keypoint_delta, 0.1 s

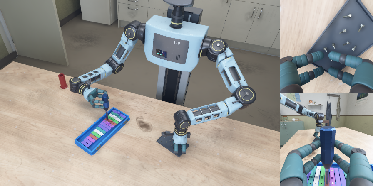R -162 831 846, 83 5 -56, -56 -1 -83, 22, tips 19 -17 129, 19 21 131, -19 21 131, -19 -17 129. L 229 978 668, 6 100 0, 4 0 100, 7, tips 19 12 109, 19 -12 109, -19 -12 109, -19 11 109. Base. Camera 987, 2 67 74, 100 -3 0

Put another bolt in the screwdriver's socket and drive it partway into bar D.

R500499500492500488508501512t500522490i500461477m500462477r500535479 L500500500499500500500500500t500500500i500500500m500500500r500501500 B500500500
